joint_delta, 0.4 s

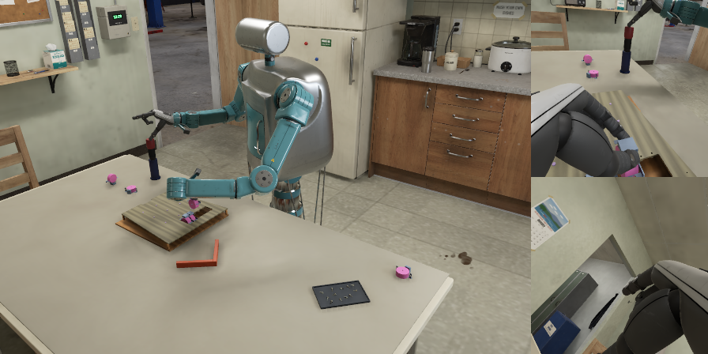R joints -2 44 -8 119 -51 -25 90, 537 -330 256, 88 0 -48, 48 0 88, 72, tips 16 -12 123, 15 105 124, 6 44 74. L joints 40 25 -26 72 90 -91 -25, 439 137 120, -60 -37 -71, -52 85 -1, 5, tips 16 -31 124, 17 -58 126, 6 -45 63. Torso joints 323. Base. Camera 695 1634 899, -31 -85 -43, -93 36 -3

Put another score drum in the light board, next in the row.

R501500499500500500500501t499500500i500500501m500500500 L500500500499500500500495t501487496i501512496m500500500 B500498497
